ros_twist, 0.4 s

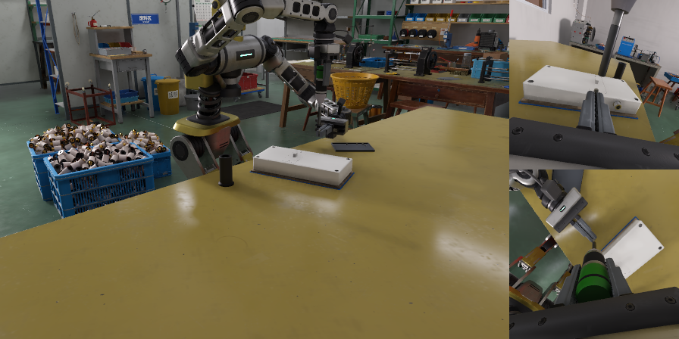R 417 -4 276, 0 0 -100, 87 -50 0, 36. L 419 8 93, 0 -100 -7, -100 0 0, 2. Base. Camera 976 -1280 490, -51 78 -36, 84 54 0

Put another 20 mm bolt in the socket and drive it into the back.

right_twist: {linear: {x: 0.007, y: 0.009, z: -0.032}, angular: {x: 0.00, y: 0.00, z: 0.00}}
right_gripper: {position: 0.027}
left_twist: {linear: {x: 0.000, y: 0.000, z: 0.000}, angular: {x: 0.00, y: 0.00, z: 0.00}}
left_gripper: {position: 0.000}
cmd_vel: {linear: {x: 0.000, y: 0.000}, angular: {z: 0.000}}
